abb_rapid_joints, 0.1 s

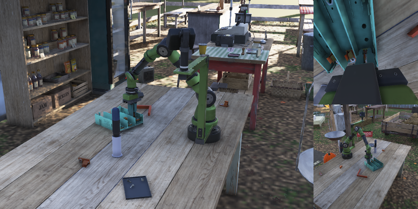R joints -25 35 -39 106 13 57 -20, 412 -38 55, 0 0 -100, -40 -92 0, 12. Camera -346 1702 771, 32 -89 -33, -94 -34 1
MoveAbsJ [-25.4,35.3,-39.2,105.9,13.4,57.3,-20.0], vmax, fine, tool0;
g_MoveTo 11.6;

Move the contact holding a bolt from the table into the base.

MoveAbsJ [-24.8,36.2,-38.5,106.2,14.6,56.0,-20.2], vmax, fine, tool0;
g_MoveTo 0.2;
